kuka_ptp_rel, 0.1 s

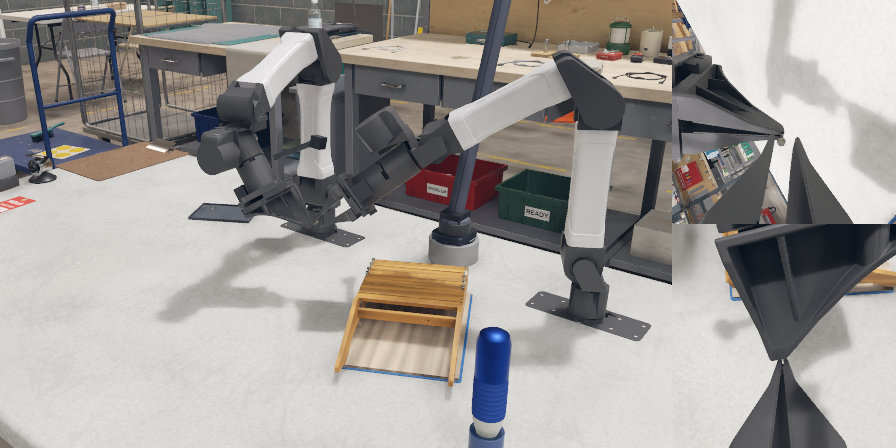R joints 10 -3 114 66 57 66, 286 -133 140, -5 54 -84, 83 49 27, 1. L joints 62 1 119 6 101 78, 271 -112 144, 55 -61 -57, -11 63 -77, 16. Camera 1151 657 618, -71 -59 -38, -64 77 -2

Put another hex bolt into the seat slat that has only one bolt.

R: GRIP(0.0)
L: PTP_REL {A1 0.00, A2 0.00, A3 -0.12, A4 0.00, A5 0.00, A6 0.00}
